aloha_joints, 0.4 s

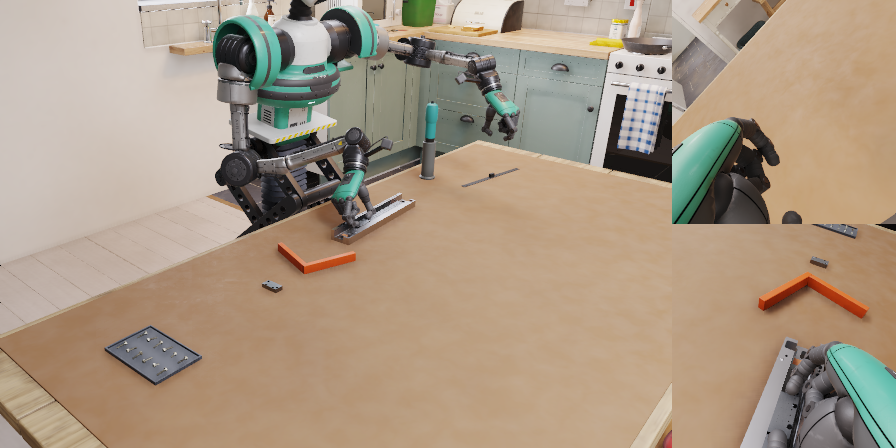R joints 7 9 -29 117 -34 -106 113, 436 -178 15, 40 7 -92, 6 -100 -5, 22, tips 17 21 107, 18 71 108, 6 45 63, -11 43 56, -22 42 51. L joints 38 75 -33 110 69 -57 16, 518 333 142, 0 0 -100, -97 25 0, 29, tips 16 -17 107, 16 -77 108, 7 -44 74, -10 -40 66, -21 -39 60. Torso joints 233. Base. Camera 1334 -1307 658, -60 69 -41, 75 66 1
[0.668, 1.315, -0.569, 1.921, 1.196, -0.995, 0.273, 0.30, 0.016, -0.017, 0.107, 0.016, -0.077, 0.108, 0.007, -0.044, 0.074, -0.010, -0.040, 0.066, -0.021, -0.039, 0.060, 0.120, 0.156, -0.502, 2.041, -0.599, -1.846, 1.972, 0.22, 0.017, 0.021, 0.107, 0.018, 0.071, 0.108, 0.006, 0.045, 0.063, -0.011, 0.043, 0.056, -0.022, 0.042, 0.051, 0.233, 0.000, 0.000, 0.000]

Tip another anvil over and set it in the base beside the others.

[0.668, 1.315, -0.569, 1.921, 1.196, -0.996, 0.273, 0.30, 0.016, -0.017, 0.107, 0.017, -0.077, 0.108, 0.006, -0.044, 0.074, -0.010, -0.040, 0.066, -0.021, -0.040, 0.060, 0.120, 0.155, -0.501, 2.040, -0.599, -1.845, 1.973, 0.27, 0.017, 0.018, 0.107, 0.017, 0.074, 0.108, 0.006, 0.045, 0.063, -0.011, 0.043, 0.056, -0.021, 0.042, 0.051, 0.233, 0.000, 0.000, 0.000]
